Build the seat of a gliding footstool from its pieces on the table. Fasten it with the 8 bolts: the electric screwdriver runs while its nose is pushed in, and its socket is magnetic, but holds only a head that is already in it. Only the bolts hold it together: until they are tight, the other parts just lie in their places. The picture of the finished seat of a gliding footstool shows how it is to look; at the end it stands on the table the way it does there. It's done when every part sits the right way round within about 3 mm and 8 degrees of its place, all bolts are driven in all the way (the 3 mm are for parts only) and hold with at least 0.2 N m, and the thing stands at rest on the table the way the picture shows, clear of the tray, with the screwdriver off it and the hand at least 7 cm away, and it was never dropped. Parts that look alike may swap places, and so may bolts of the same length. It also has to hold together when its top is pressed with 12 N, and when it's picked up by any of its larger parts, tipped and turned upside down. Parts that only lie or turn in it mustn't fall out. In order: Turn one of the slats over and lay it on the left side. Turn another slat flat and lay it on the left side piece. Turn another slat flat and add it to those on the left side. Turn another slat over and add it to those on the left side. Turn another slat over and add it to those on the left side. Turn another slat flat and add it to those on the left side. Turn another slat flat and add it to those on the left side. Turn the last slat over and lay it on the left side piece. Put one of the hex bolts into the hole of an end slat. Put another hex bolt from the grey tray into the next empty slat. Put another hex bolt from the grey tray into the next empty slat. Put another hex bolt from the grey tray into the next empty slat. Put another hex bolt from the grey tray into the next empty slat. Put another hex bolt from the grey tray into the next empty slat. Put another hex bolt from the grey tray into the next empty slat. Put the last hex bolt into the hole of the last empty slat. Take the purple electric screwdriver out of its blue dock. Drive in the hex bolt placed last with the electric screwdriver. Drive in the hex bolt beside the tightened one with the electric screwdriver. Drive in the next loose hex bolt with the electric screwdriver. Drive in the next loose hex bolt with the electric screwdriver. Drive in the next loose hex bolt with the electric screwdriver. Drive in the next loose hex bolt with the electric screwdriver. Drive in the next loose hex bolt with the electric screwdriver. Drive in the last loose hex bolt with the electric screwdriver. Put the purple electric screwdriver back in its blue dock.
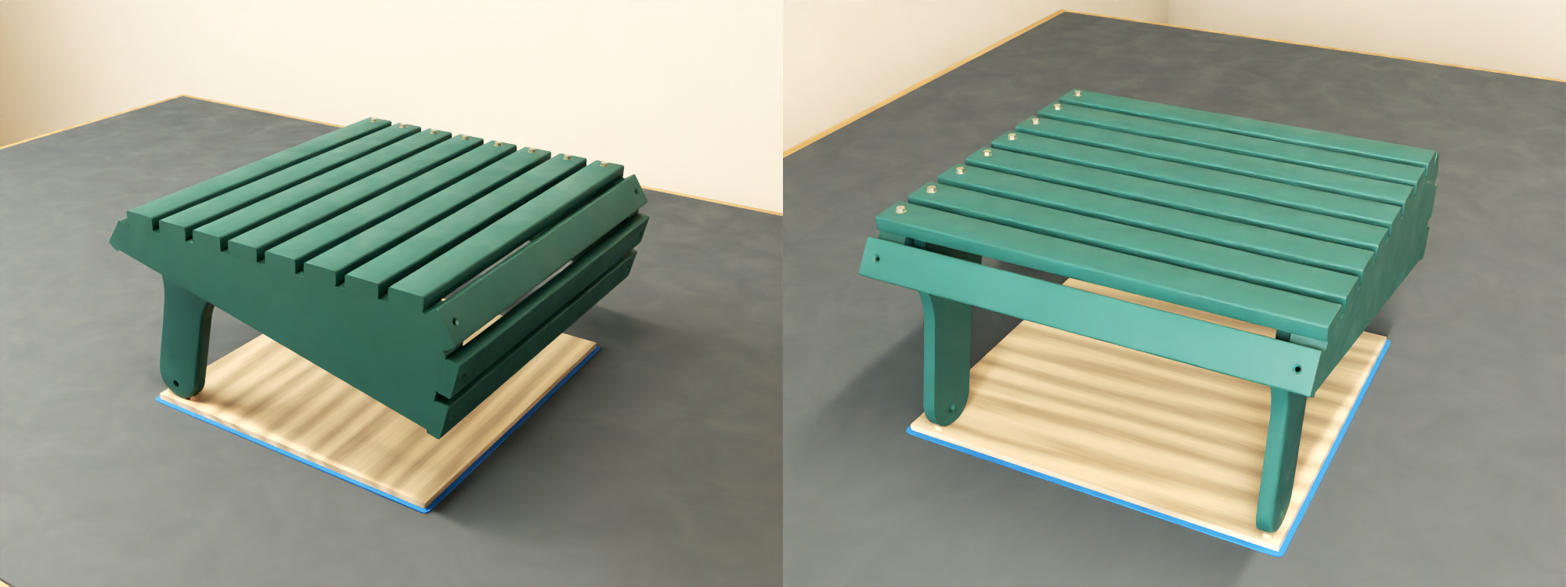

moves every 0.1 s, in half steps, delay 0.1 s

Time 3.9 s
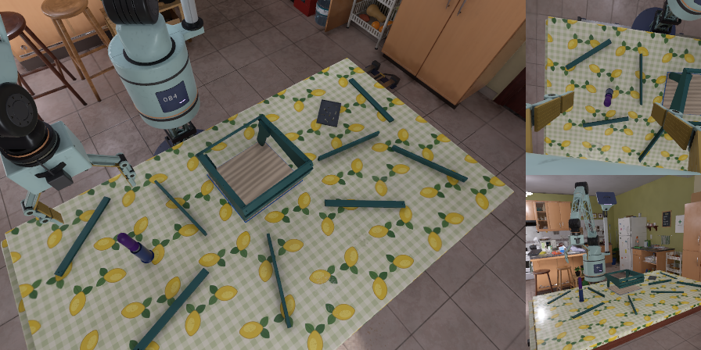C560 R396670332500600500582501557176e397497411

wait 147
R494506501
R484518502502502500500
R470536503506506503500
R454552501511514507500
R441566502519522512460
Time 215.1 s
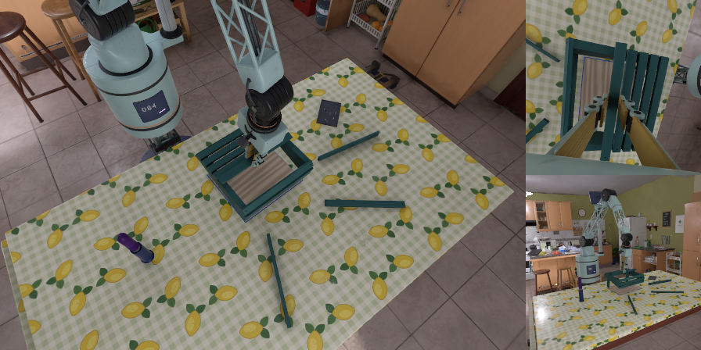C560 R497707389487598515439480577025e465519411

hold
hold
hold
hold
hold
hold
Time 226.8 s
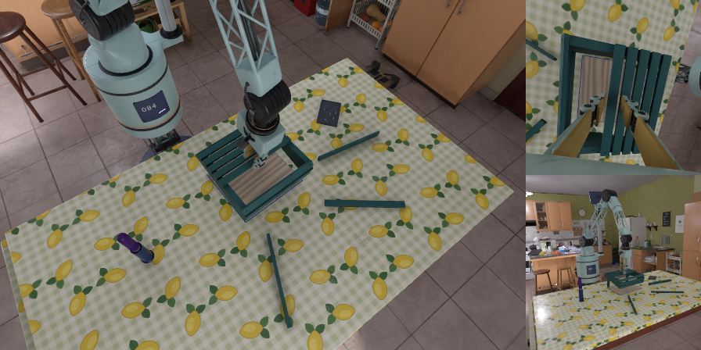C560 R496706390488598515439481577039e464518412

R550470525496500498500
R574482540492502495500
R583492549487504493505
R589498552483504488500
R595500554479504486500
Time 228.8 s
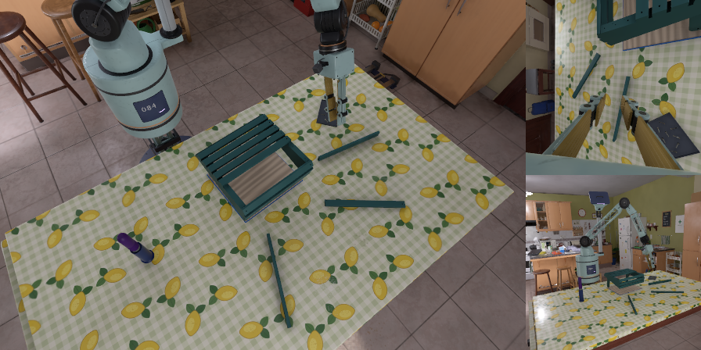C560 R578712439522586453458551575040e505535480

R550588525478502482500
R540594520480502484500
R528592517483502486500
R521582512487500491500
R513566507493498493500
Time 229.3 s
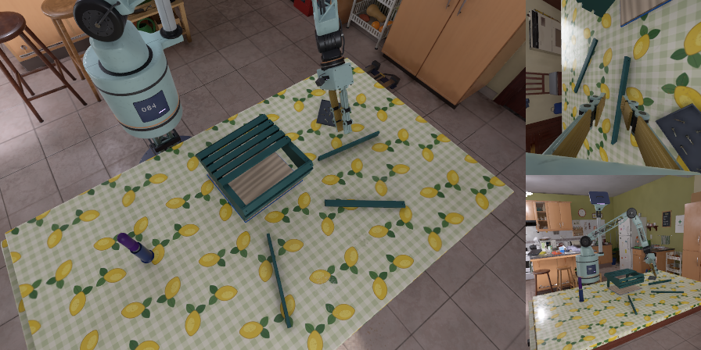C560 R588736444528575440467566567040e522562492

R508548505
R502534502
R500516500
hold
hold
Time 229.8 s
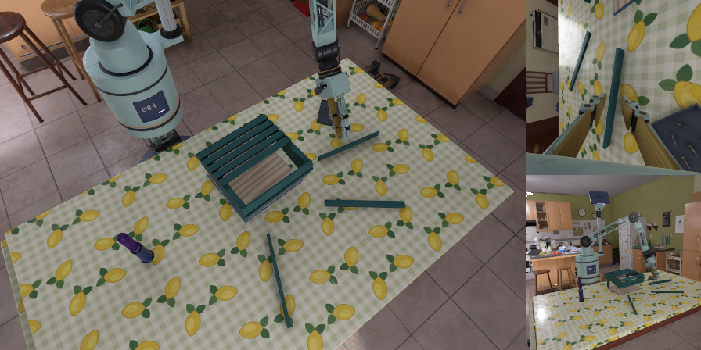C560 R589743445530574439468568566040e525569494

R500500500
hold
hold
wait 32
R502500496504500502500
R505498490513500507500
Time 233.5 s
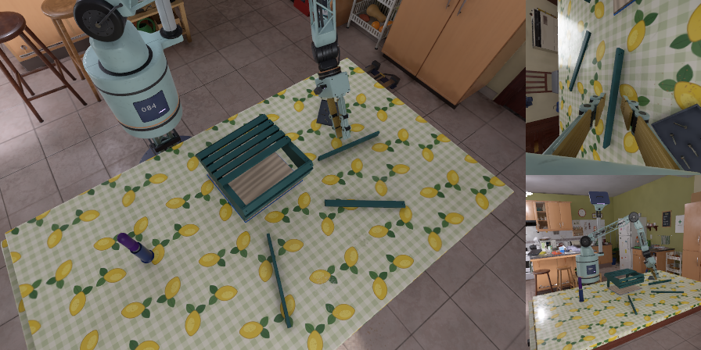C560 R589743445529575440467567567040e525569493

R506496485523500512500
R506492481531500513500
R508492481531500513500
R510492481529500513500
R512494485525500511500
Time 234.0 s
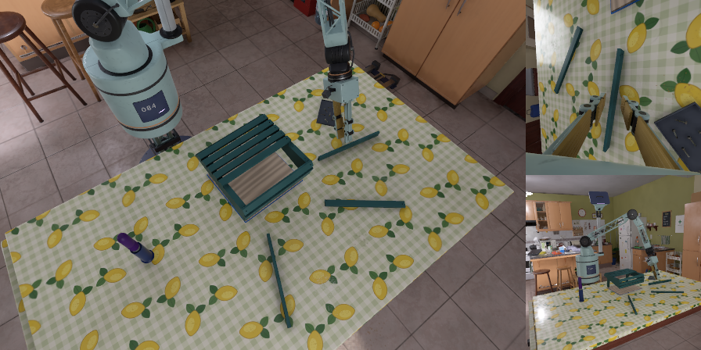C560 R591742440519589458461546580040e522561478

R510494485523500508500
R507496487521500508500
R508498485521500508500
R505500486521500508500
R505502486521500508500
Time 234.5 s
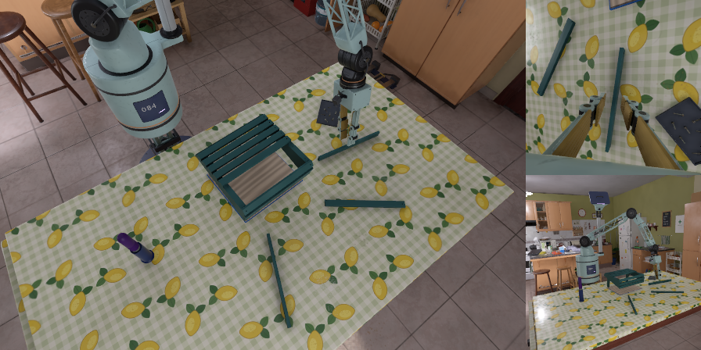C560 R593741437511596475458527587040e520560466

R505508488523498510500
R503514488525500511500
R503520492527500511500
R500528496523500508500
R498532500517500506500
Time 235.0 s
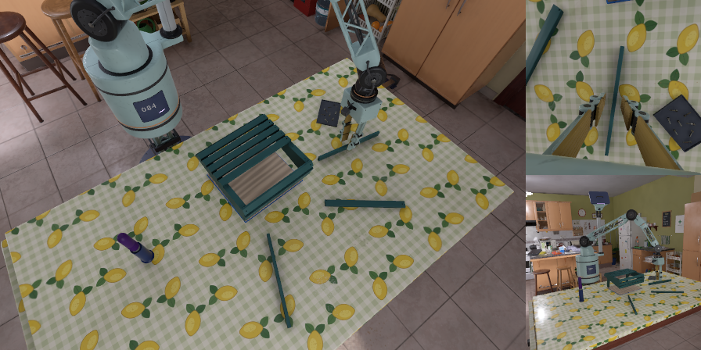C560 R594746434502600495456505590040e522568454

R498528500
R498520498
R498512500
hold
R500500500
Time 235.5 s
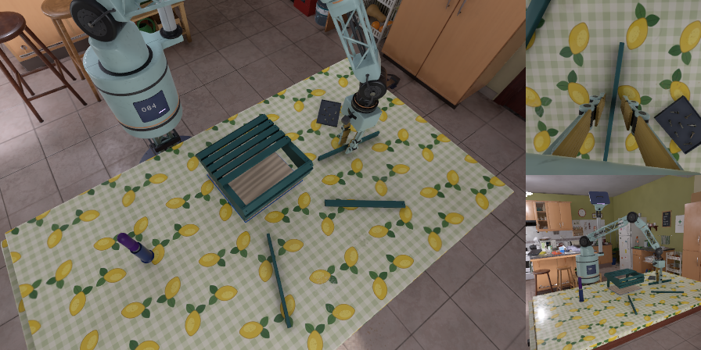C560 R594751434500600499456501590040e523572451

hold
R500502500500500500460
R500500500
hold
hold
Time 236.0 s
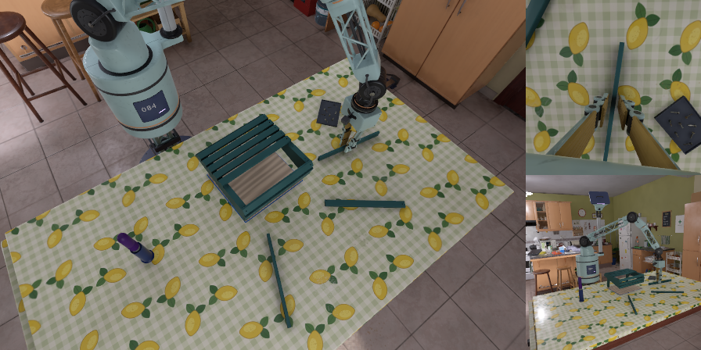C560 R594751434501600499456501590011e523572451

hold
hold
hold
hold
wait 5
R498500502492500497500
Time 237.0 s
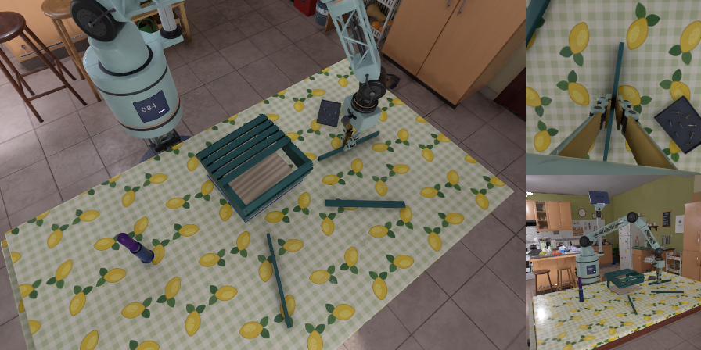C560 R594751434501600499456501590010e523572451

R499500506483500492500
R497500510477500490500
R497500508479500490500
R495500508481500492500
R497500508483500494500
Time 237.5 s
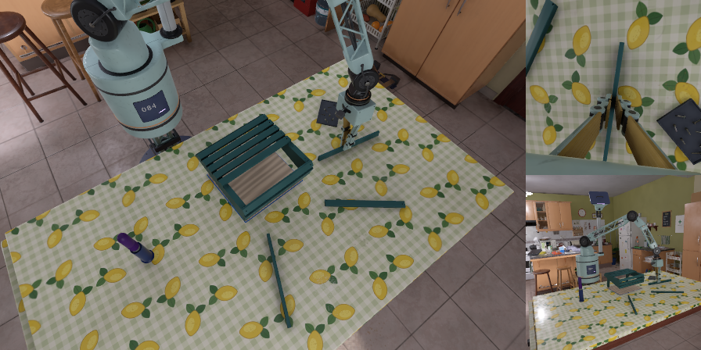C560 R593751435508599486457516589010e523568458

R499500508483500492500
R499500506483500492500
R499500506481500492500
R497500508483500492500
R497500508481502492500
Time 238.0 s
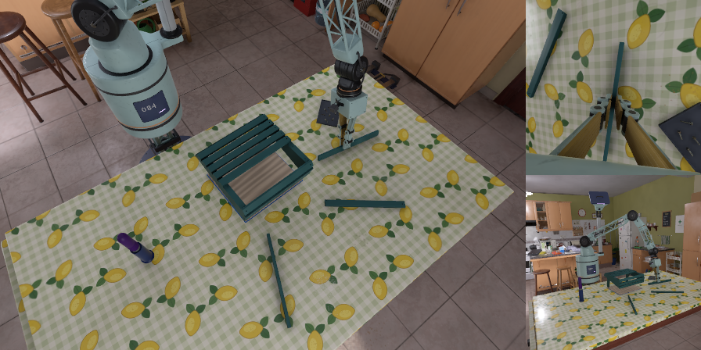C560 R593751437516594470458534584010e524567469

R497500506477500492500
R497502508477500490500
R497502508479500490500
R497502506481500492514
R500500504488500495506
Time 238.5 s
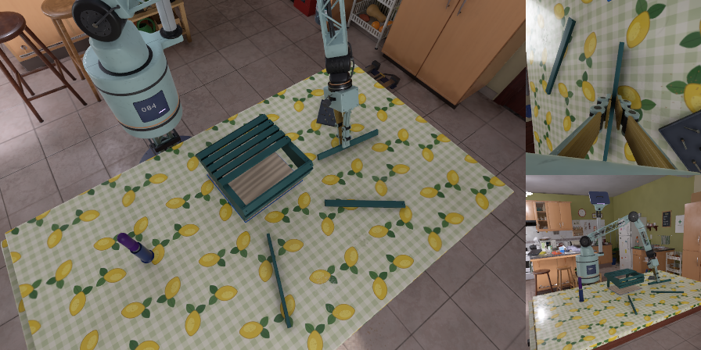C560 R592751439524586454462552577010e526570480

hold
hold
R500502498502500502505
R500500496507500507500
R500498496517502510509
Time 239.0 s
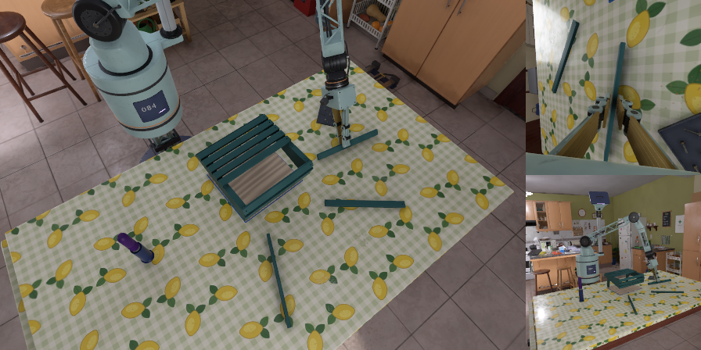C560 R592751439524584452463554576022e526570480

R500498498521500510500
R500500498523500510500
R500500498523500508505
R502500498519500508500
R502502498517500508500
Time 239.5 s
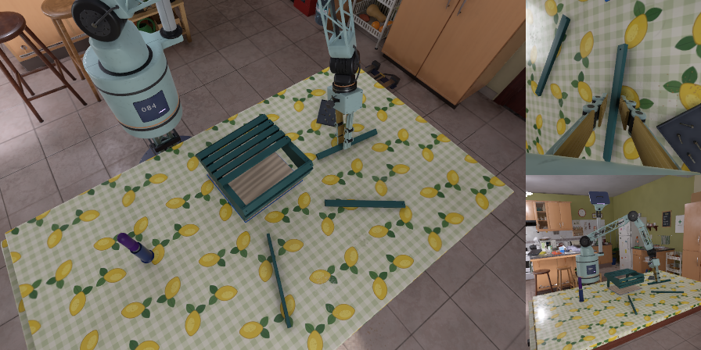C560 R592751438516593467459536584031e524567470

R504502498517500506500
R502502496517500506506
R502502496519500508500
R502504496521500508500
R500504496523500510505
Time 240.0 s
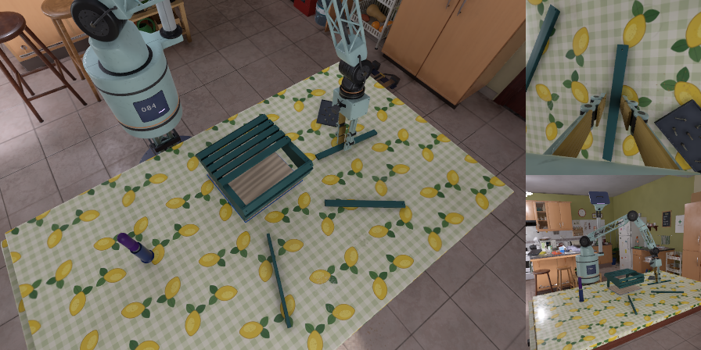C560 R592752438508598481457520588037e524568461

R498506498527500511500
R502506500527500511500
hold
hold
hold
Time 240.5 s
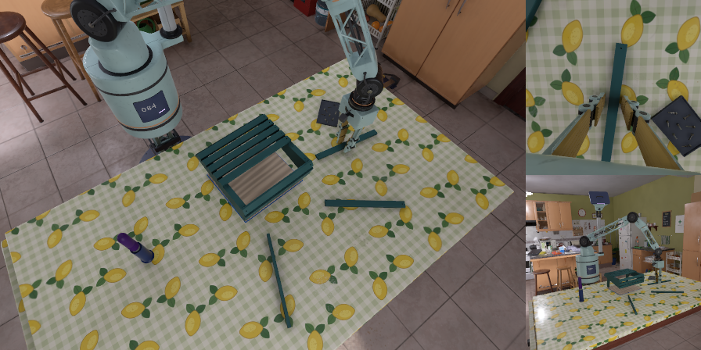C560 R593753438500600498456502590042e524572453

R498502498502500500500
hold
R500500500
hold
hold
hold
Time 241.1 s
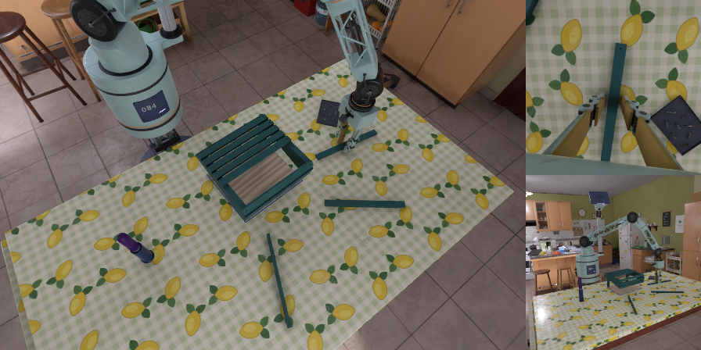C560 R593753438500600499456501590042e524572453

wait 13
R500502500
R502502500500498500500
R502502498500498500460
R500500498500500500460
R500500500500500500460
R500500500500500500461
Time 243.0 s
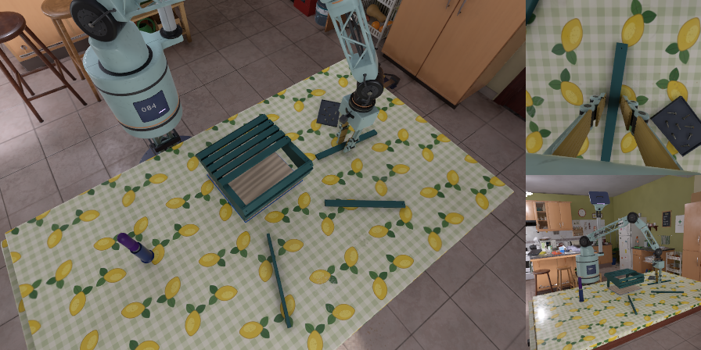C560 R593753437500600499456501590031e524573453

R500500500
hold
hold
hold
hold
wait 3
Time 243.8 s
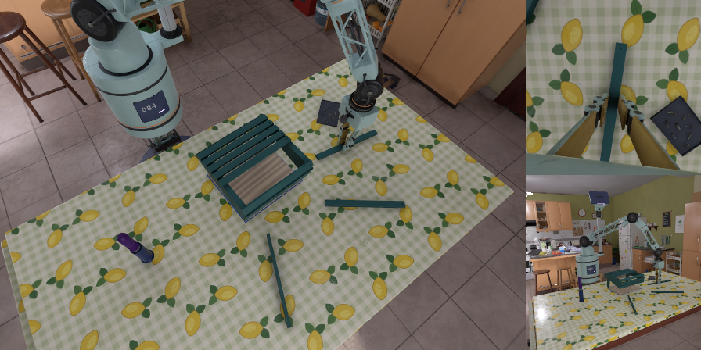C560 R593753438500600499456501590025e524573453

hold
hold
hold
hold
hold
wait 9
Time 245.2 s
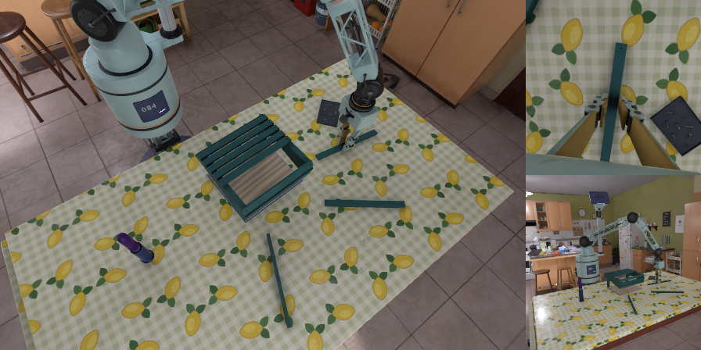C560 R593753438500600499456501590025e524573453

hold
hold
hold
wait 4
R500498500
R500484500
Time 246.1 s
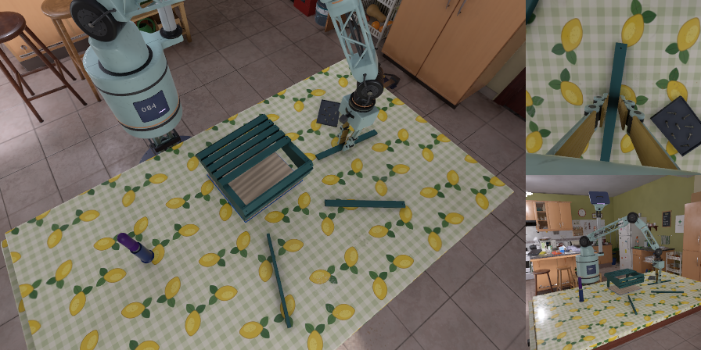C560 R593753438500600499456501590025e524573453

R498468500500502498500
R494442499500506500500
R488426495500514500500
R487412493498532502500
R485408492498548502500
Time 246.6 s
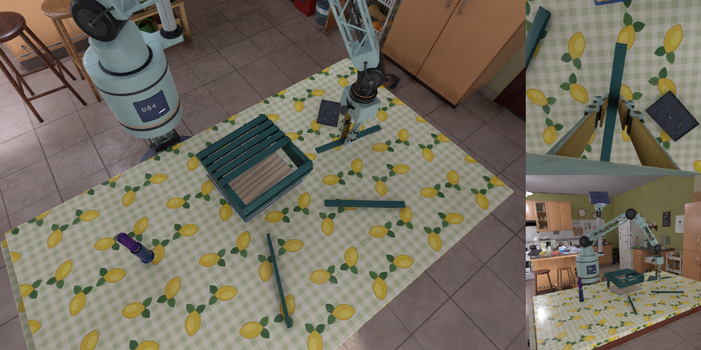C560 R591737437502600498468502595025e517559453

R487408493498558502500
R483414490498564504500
R477418486496564504500
R470422481496564504500
R458432476496564504500
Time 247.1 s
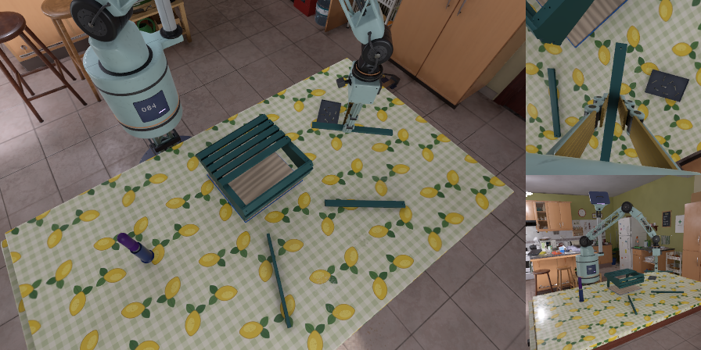C560 R584713433500600494526505596025e507541455

R449444470497564506500
R439454465497566506500
R432464463497566508500
R428476460497564508500
R430484458497564508500
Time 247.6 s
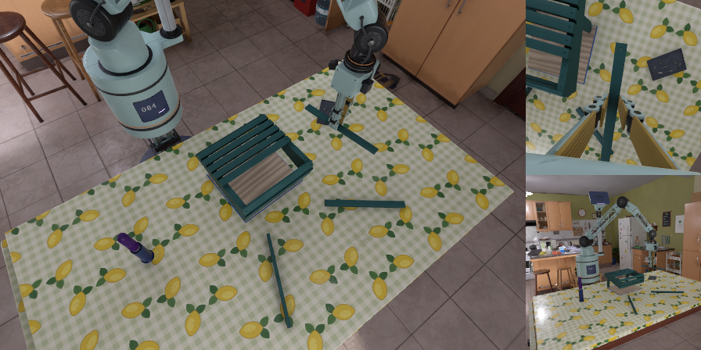C560 R567702424494600494577509563025e496530450

R426494456497566508500
R426498456499566508500
R424500454499564508500
R424500454499564508500
R428500454499564506500
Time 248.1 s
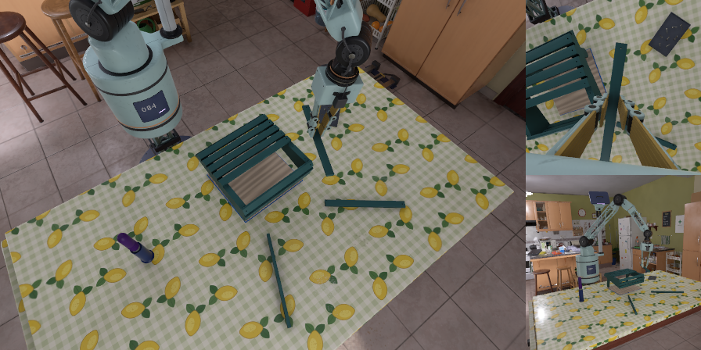C560 R547701412487599499599513507025e489525440

R426500454501564506500
R426498454501564506500
R424498456501564506500
R424498454501564506500
R423500452503562506500
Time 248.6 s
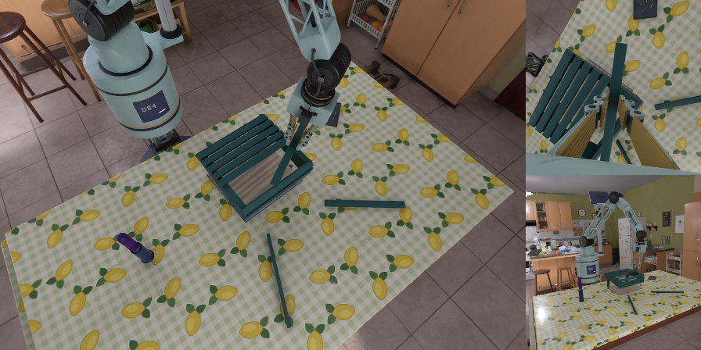C560 R526701400486599510584517448025e478521426

R420502453503554506500
R422504458502542504500
R437516465500524502500
R456528475500510502500
R479532488500504504500
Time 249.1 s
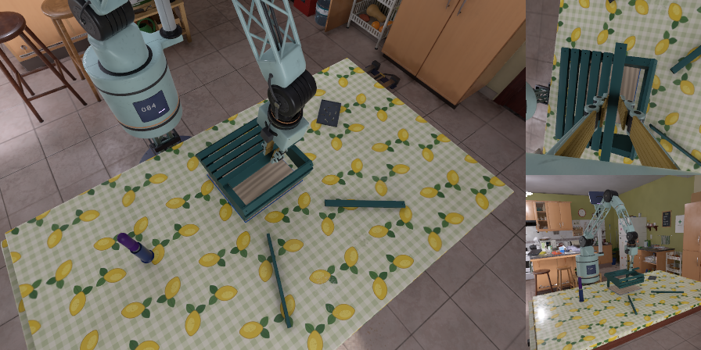C560 R508704390489598517561520424025e469521413

R494526495
R500514500
hold
hold
hold
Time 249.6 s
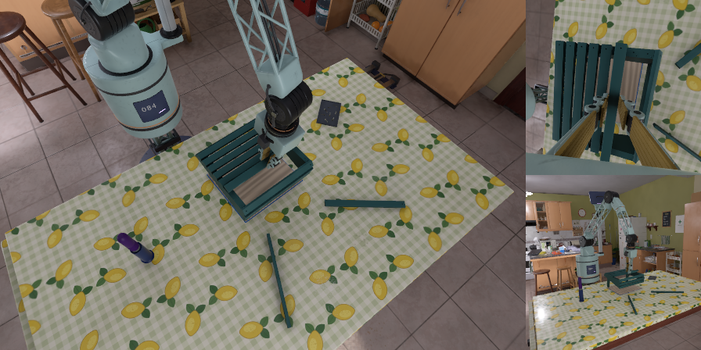C560 R508708390488598516561520423025e471523412

hold
R500500500
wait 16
R500500500
R500508500
R500516500
R500516500
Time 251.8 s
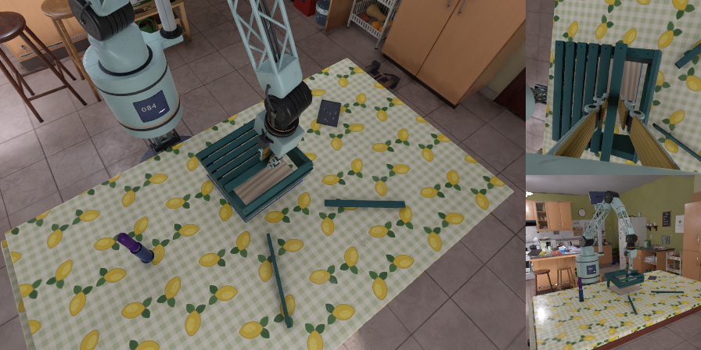C560 R507709390488598516561521423025e472524411

R500512500
R498506500
R498502502
R498502504
hold
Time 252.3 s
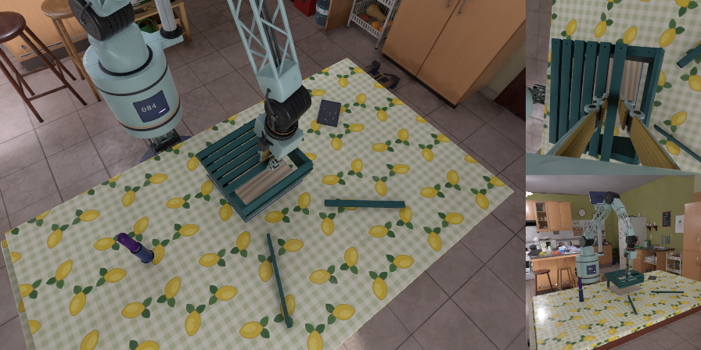C560 R507711390488598516561520423025e472525411

R498502502
hold
hold
hold
hold
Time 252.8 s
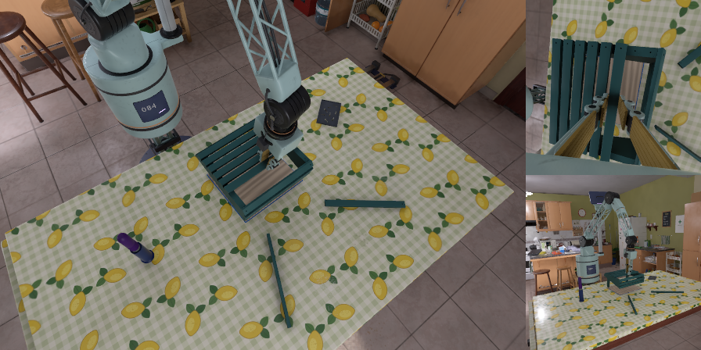C560 R507711390488598516561520423025e472525411

hold
hold
hold
hold
hold
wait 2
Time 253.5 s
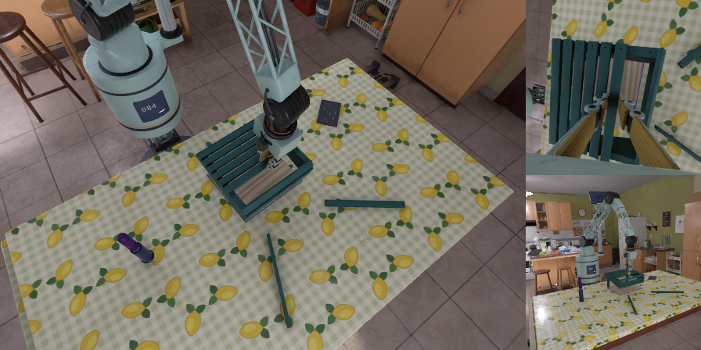C560 R507711390488598516561520423025e472525411

R498500500
hold
hold
hold
hold
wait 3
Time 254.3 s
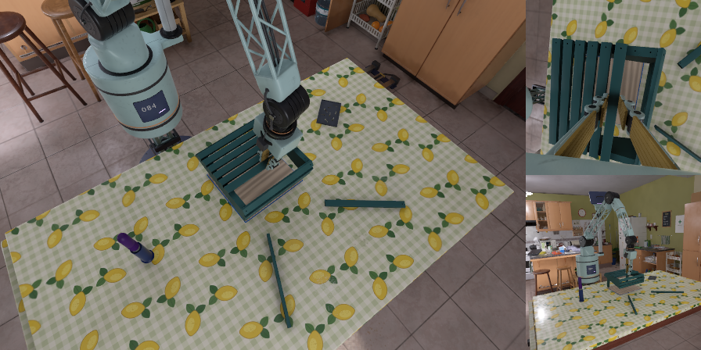C560 R507711390488598516561520423025e472525411

R498502500500500500514
R498502500500500500513
hold
hold
R500498500
R500488500
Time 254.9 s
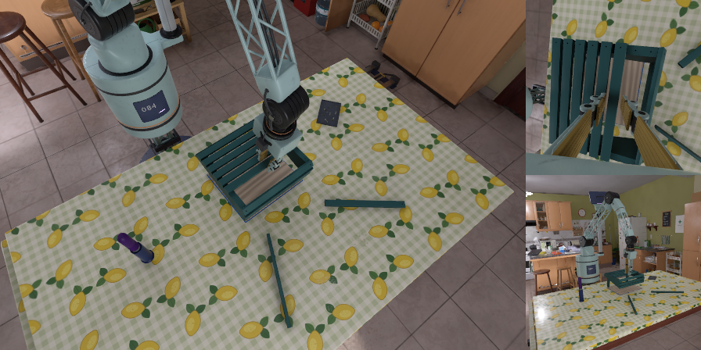C560 R507712390488598516561520423039e472525411

R500482500
hold
R502498500
hold
hold
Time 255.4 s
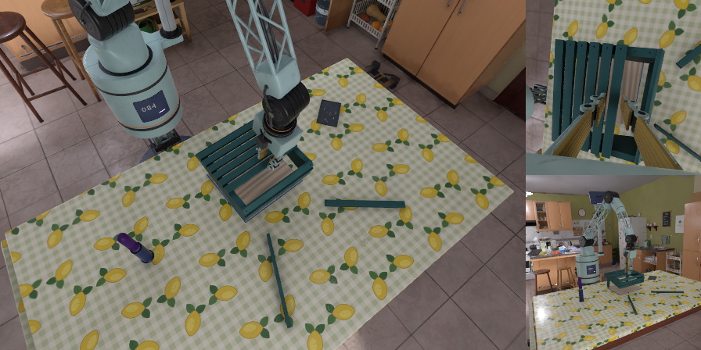C560 R507709390488598516561520423039e471523412

hold
hold
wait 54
R500496500
R500482500
R501468492
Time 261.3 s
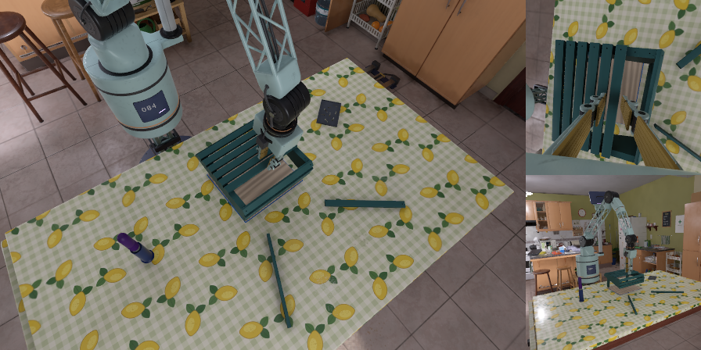C560 R507708390488598516561520423038e470522412

R500464466498496498500
R497472435499490494500
R495484413495482485500
R496496403492476477505
R494502403489472475500
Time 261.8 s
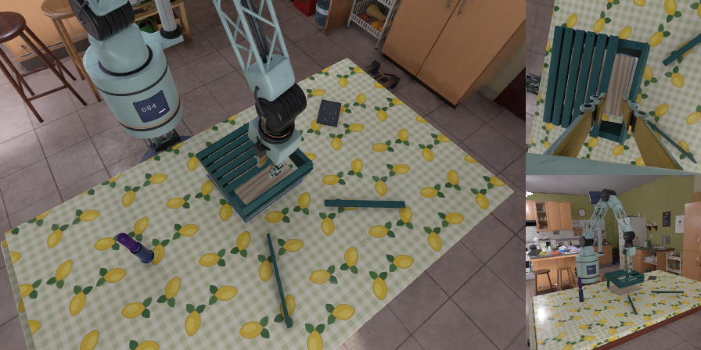C560 R506701373497599513572511431039e461519406

R492504401487472472500
R496504407489474473500
R497502413489474475497
R498500419488476477500
R496498423488478477500
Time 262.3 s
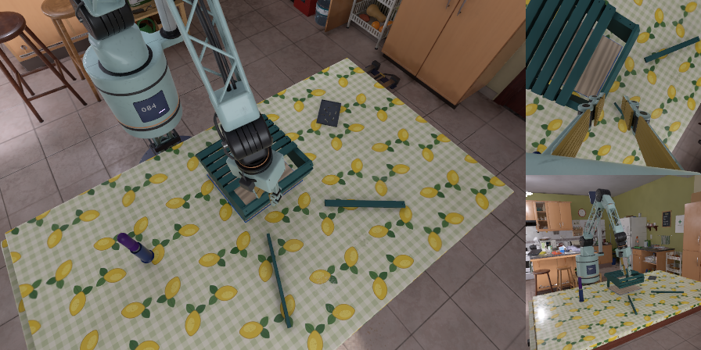C560 R506702348517598506587488452040e450521394

R496500425488478477500
R496504425490478477500
R496508427490478479500
R496516427490478477500
R495524429490478477500
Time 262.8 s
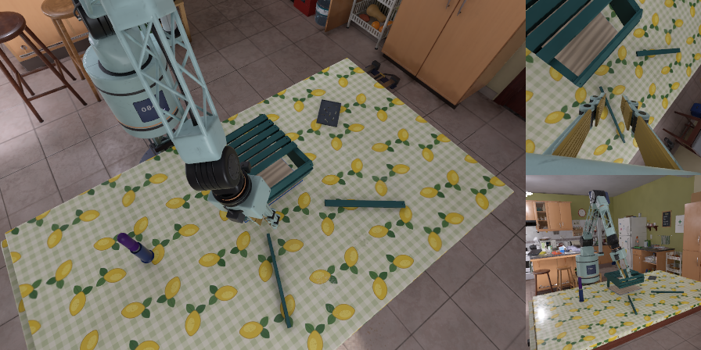C560 R504704328535594505591468473040e441527380

R495534429491478475500
R497546431491476473500
R497560437489474473500
R495576447489474471500
R496588459489474471500
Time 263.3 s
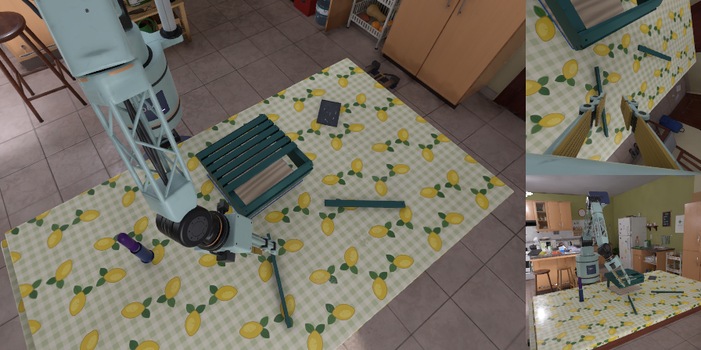C560 R503718310553585509585447498040e434546359

R496594465489476473500
R497592474491480475500
R498580480494488483500
R501566486495496489500
R501546492
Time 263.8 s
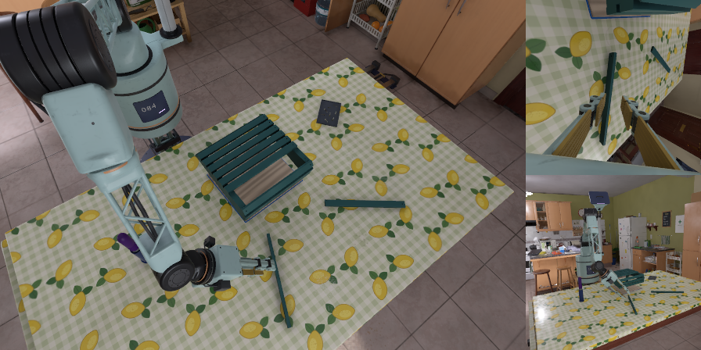C560 R503741303564575514574434515040e430572343

R498530496
R500516500
hold
R500500502
hold
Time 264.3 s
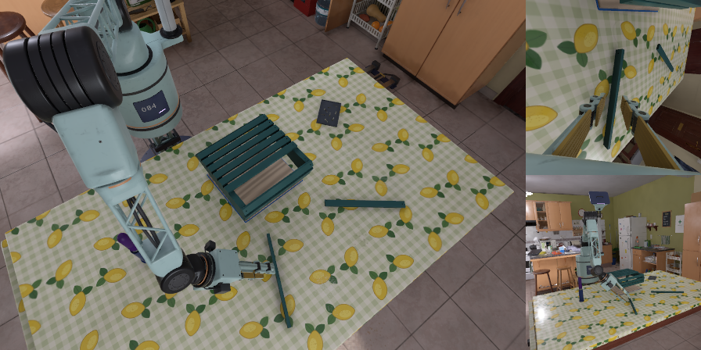C560 R503745303565575513573434515040e430575341

hold
hold
hold
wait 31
R504500500499498506500
R510498501496498516500
